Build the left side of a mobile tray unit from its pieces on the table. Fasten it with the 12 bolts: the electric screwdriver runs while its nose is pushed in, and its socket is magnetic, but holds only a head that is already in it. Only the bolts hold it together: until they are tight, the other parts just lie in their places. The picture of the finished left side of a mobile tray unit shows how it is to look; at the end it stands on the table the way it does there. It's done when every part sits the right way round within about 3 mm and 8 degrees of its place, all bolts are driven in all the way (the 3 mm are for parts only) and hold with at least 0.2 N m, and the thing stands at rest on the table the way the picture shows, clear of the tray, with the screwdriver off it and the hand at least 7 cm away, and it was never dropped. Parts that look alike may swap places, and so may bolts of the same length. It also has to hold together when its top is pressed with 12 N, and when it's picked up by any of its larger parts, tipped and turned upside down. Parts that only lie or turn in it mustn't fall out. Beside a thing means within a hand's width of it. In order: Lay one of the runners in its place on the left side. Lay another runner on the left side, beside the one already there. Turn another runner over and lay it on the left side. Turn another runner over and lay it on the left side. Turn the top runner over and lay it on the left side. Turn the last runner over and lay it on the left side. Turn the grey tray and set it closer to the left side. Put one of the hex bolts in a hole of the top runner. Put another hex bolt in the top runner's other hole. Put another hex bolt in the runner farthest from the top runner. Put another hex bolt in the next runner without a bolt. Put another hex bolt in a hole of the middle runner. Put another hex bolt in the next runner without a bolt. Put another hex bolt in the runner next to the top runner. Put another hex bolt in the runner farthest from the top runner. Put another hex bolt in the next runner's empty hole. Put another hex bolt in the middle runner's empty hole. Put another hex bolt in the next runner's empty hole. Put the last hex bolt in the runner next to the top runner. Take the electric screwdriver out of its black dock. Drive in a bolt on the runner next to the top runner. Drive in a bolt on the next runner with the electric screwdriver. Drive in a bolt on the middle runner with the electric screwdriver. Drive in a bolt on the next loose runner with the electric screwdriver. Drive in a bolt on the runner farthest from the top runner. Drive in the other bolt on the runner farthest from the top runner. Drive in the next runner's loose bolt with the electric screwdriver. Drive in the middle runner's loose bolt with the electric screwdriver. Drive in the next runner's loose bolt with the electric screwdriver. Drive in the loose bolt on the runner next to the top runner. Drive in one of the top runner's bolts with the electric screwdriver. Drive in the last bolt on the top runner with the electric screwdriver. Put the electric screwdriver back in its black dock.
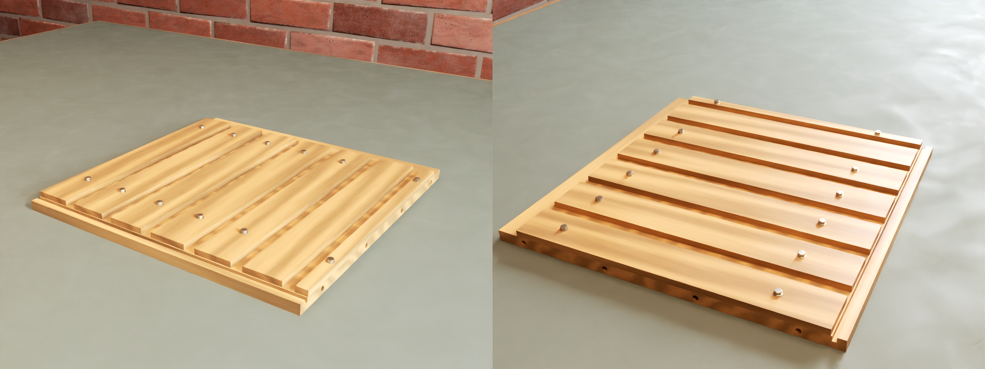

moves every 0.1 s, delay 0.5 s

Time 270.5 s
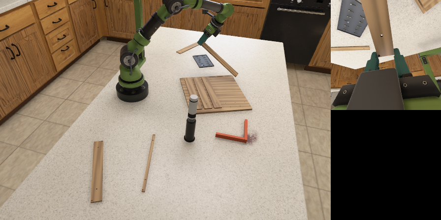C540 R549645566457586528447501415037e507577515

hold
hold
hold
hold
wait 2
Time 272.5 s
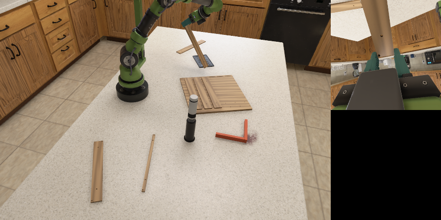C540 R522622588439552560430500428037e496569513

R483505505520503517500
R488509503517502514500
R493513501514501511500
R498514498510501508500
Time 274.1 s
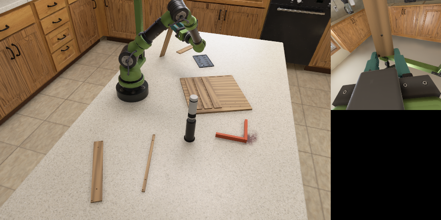C540 R513627584439477576422500438037e513582502

R515531481478499482500
R514532483477500482500
R514531483477500482500
R513530483477500482500
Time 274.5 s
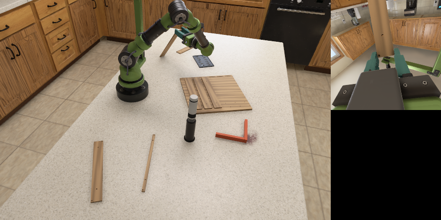C540 R521635575438496578422500438038e511581499

R512531485477500482500
R510532487477500482500
R509533488477500482500
R508533489478500482500
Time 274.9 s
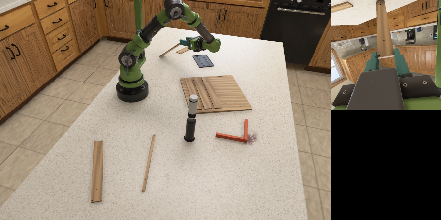C540 R527648566441536573422500437037e506576503

R507533491478500482500
R507533493478500482500
R506531494478500483500
R505529494480500484500
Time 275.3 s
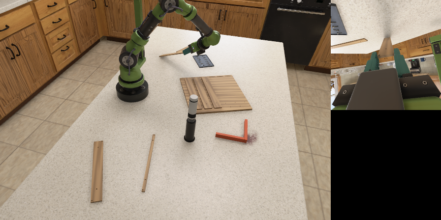C540 R532662560455571555422500437037e500571509

R503526495483500486500
R502522497486500489500
R501517498489500492500
R501513499493500494500
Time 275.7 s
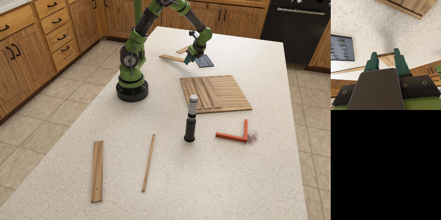C540 R535676557477593528422500437037e496570518

R500509500496500496500
R500505500497500498500
hold
hold
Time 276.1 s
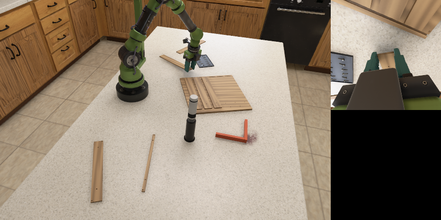C540 R536686555495600506422500437037e494571527

hold
hold
hold
hold
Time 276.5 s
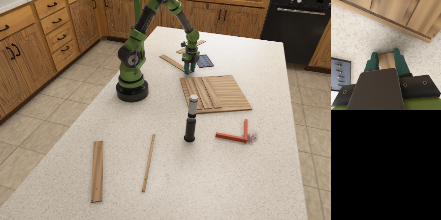C540 R536689555500600500422500437037e494572530

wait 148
R500500500500500500519
hold
hold
hold
hold
hold
hold
R500499501
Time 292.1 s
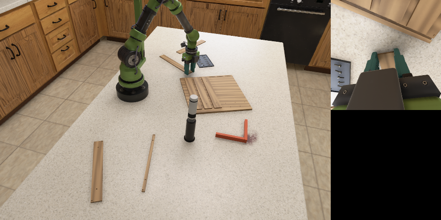C540 R536689555500600500422500437039e493572530

R499497502
R496493506
R491491511500500500495
R485490518e491495498
R479491524e493495497
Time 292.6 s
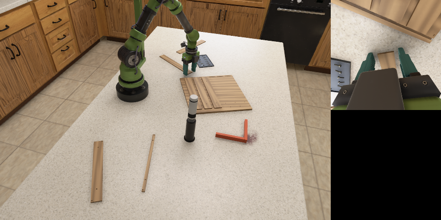C540 R536689555500600500422500437056e493572530

R475494530500500500505e495498500
R473499535e500501504
R475503534e503504506
R478504530
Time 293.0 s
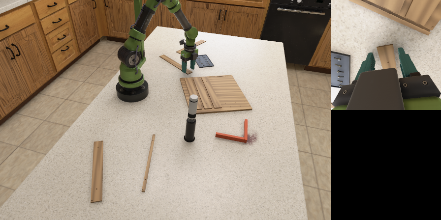C540 R533686560500600500422500437056e490570530

R483504523e503504507
R488503516
R494502508
hold
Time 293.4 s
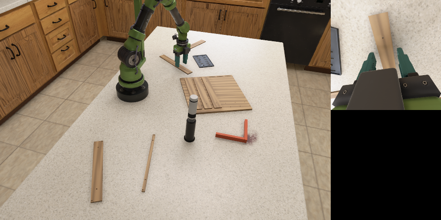C540 R522685573500600500422500437051e490570531

hold
R500500500
hold
hold
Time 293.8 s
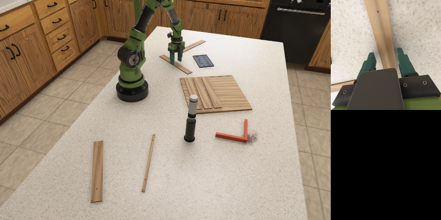C540 R516686580500600500422500437051e490572534

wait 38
R500503500
R500506500e507503499
R499508500
R499507500
R499505500e505503499
hold
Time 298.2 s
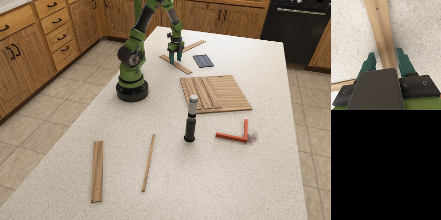C540 R516687580500600500422500437051e490572534

hold
R500500500500500500496
hold
hold
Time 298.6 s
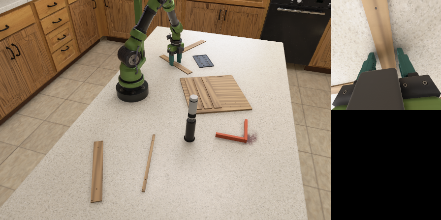C540 R516689580500600500422500437051e493574534

hold
R500500500500500500506
R500500500500500500506
R500500500500500500506
R500500500500500500506
R500500500500500500506
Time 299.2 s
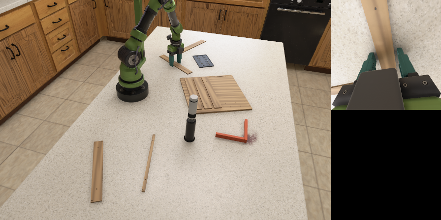C540 R516690580500600500422500437047e494574534

R500500500500500500506
R500500500500500500506
R500500500500500500506
hold
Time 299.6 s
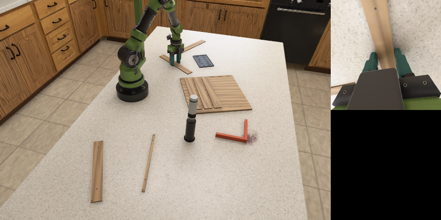C540 R516690580500600500422500437039e494574534

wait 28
R500497500
R500492500
R500486500500499500500
R502480499500498500500
R505478494500494500500
R508478488500489500500
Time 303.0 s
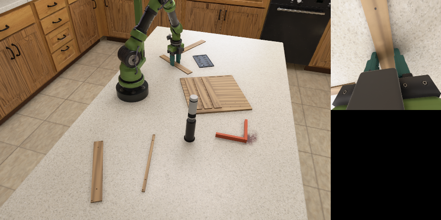C540 R516690580500600500422500437037e494574534

R512482482500483500500
R518487477500478500500
R520491474500475500500
R521492472500473500500
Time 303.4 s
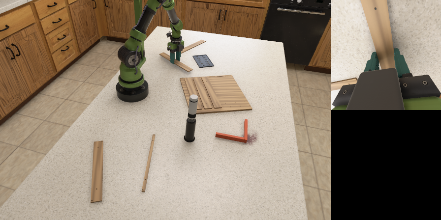C540 R517683580500600500424500436037e490570530

R521494471500472500500
R521496472499472500500
R521497472499472500500
R521496472500472500500
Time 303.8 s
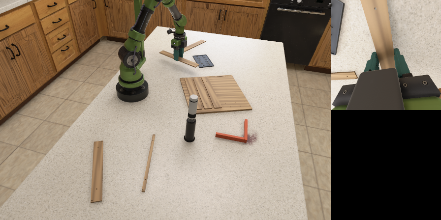C540 R523676572500600500444500417037e490567522

R521497472500472500500
R521499473500472500500
R521500473500472500500
R521501473500472499500
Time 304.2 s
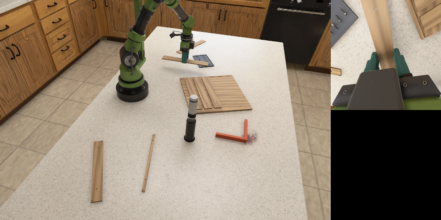C540 R533673558500600500486500401037e491567515

R521502473499472499500
R521501473499472500500
R521501472500472500500
R521502473500472500500
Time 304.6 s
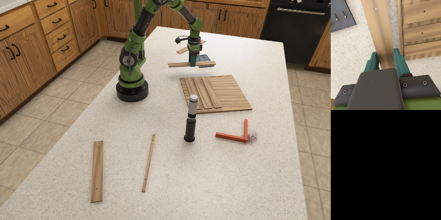C540 R541673548500600500522500403037e494567508

R521502473500472500500
R522502472500472500500e511510479
R521503472500472499500
R520505472500473499500
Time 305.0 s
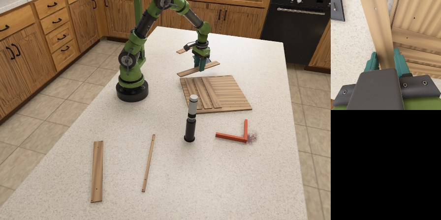C540 R550673536500600500560500420037e498570501

R521507472500473500500
R522509472500472500500
R521510475500474499500
R518512478499478499500
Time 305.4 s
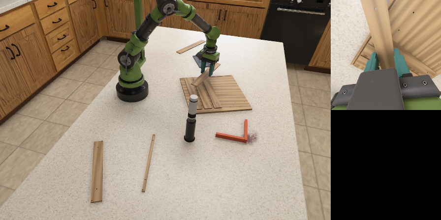C540 R559674524500600500587500451037e502574493

R513513483499484500500
R508513489500489500500
R504511494500494500500
R501509498
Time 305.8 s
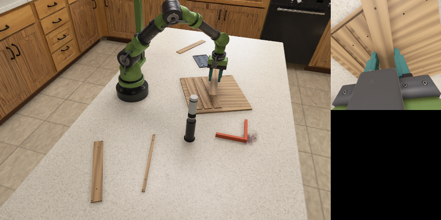C540 R568677513500600501599500489037e507580486

R500505500
hold
hold
hold
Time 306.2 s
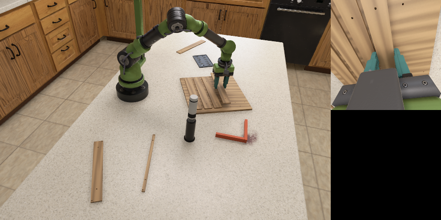C540 R573683506500600500599500511037e511585482

hold
hold
hold
R500500500500499500500
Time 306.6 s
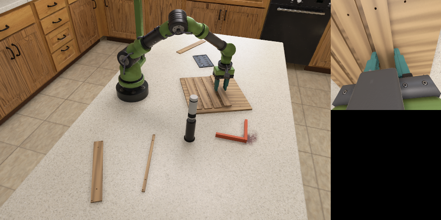C540 R573685506500600500599500511037e512586482

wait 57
R500502500
R499504500
R499505500
R500504501500500499500
R501503501
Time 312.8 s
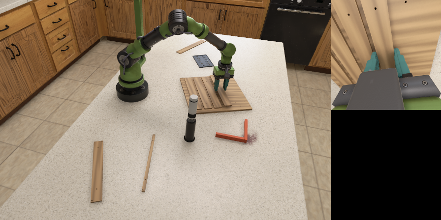C540 R573685506500600500599500512037e512586482

R500502500
R500502500
R500502501
R499502500
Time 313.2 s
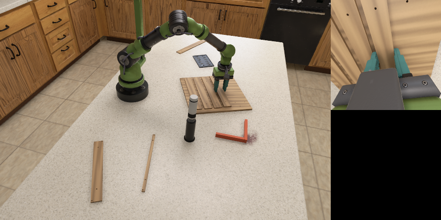C540 R573686506500600500599500512037e512586482

hold
R499502499
hold
R500502499
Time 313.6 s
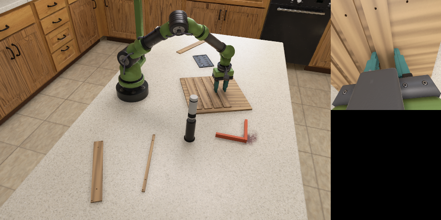C540 R573687506501600500599500512037e512587482

R501502500
R500502500
hold
hold
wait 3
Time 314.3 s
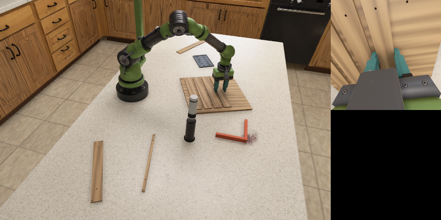C540 R573687506501600500599499512037e512587482

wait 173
R500501500
R500500500500500500515
R500500500500500500503
R500500502
R499499506
R499498512
R498497515
R498497517
R498497519
R498496516
R499494510
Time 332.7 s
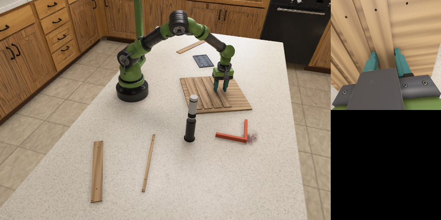C540 R573687508501600500599499512040e513586484

R499491508
R497487510500501500500
R493484517500503500507
R489483525500506501500
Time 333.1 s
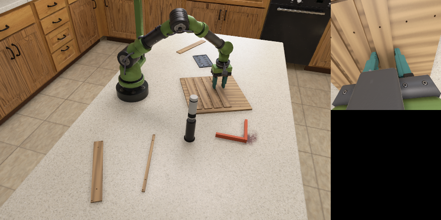C540 R572686515501600500599499512040e513585487

R485484534500508500516
R480488540500511500500e493490516
R476492544500512500500
R475494546500513501500
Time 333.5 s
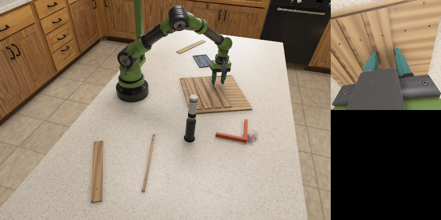C540 R571681520501600500599499511040e511583490

R476495548501513501500
R477496549500513500500
R477498550500513500500
R476499549500513500500
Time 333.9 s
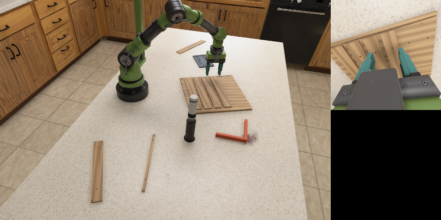C540 R564675535501600500600499497056e508578497

R476500548501513500500
R477501548501513500500
R478502548500513500500
R478503547500513500500
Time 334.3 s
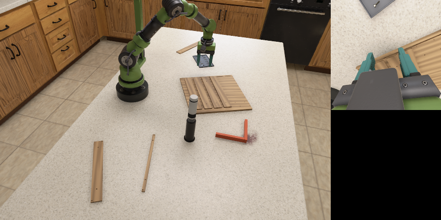C540 R553673555500600499598499478056e507576508

R477504547500513500500
R476507547501513500500
R476508547501512500500
R476509547500512500500
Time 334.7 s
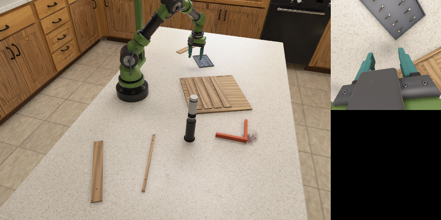C540 R543673576500600500592500460056e506578521

R477511544500512500500
R481513537501510500500
R487515528501507500500e501518520
R492516519501505500500e506518512
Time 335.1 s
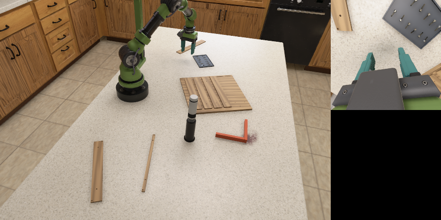C540 R533676596500600500582500443056e505583535

R495514510
R498510504500501500500
R500506500
R500503499
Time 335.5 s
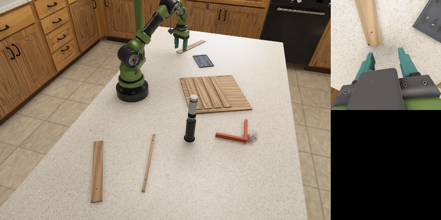C540 R524681613500600500572500431056e504590547

hold
R500500500
hold
hold
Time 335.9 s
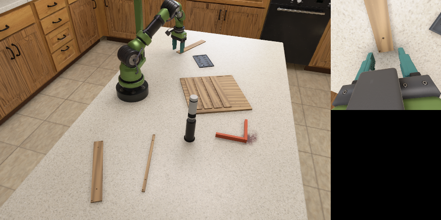C540 R522686617500600500570500428056e505594550

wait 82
R500504500
R500507500
R500508499
R500506500
R500504500
hold
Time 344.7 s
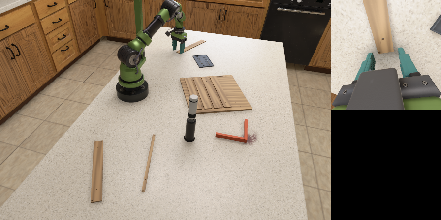C540 R522687617500600500570500428056e506594550

hold
R500500500500500500460
R500500500500500500460
R500500500500500500460
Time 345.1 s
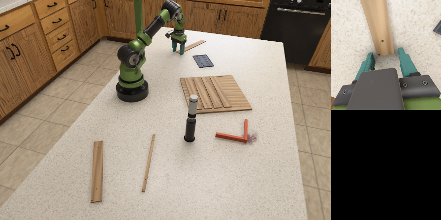C540 R522689617500600500570500428056e506596550

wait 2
R500500500500500500460
R500500500500500500490
R500500500500500500490
R500500500500500500490
hold
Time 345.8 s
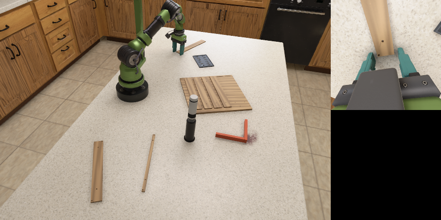C540 R522690617500600500570500428039e506596550

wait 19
R500499500
R500495500
R499489499500501500500e501495495
R496481496500504501500
R491475491499508502500
R485473485497513503500
R480474479497518504500
R475477474497523505500
